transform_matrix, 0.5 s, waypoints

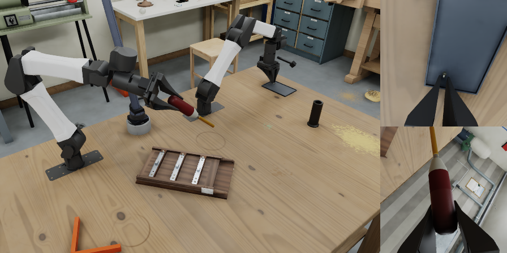R 320 -8 279, 74 62 -27, -36 69 63, 35. L 69 749 19, 0 0 -100, 8 -100 0, 11. Camera 1027 -464 782, -67 47 -58, 59 81 -2
right matrix: -0.577 -0.356 0.735 0.320 0.371 0.688 0.624 -0.008 -0.728 0.632 -0.265 0.279; gripper: 0.035
left matrix: 0.997 0.077 0.004 0.069 0.077 -0.997 0.005 0.749 0.004 -0.004 -1.000 0.019; gripper: 0.011

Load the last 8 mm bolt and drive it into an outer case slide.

right matrix: -0.578 -0.354 0.735 0.320 0.370 0.689 0.623 -0.008 -0.727 0.632 -0.267 0.279; gripper: 0.030
left matrix: 0.997 0.077 0.005 0.068 0.077 -0.997 0.006 0.749 0.005 -0.005 -1.000 0.015
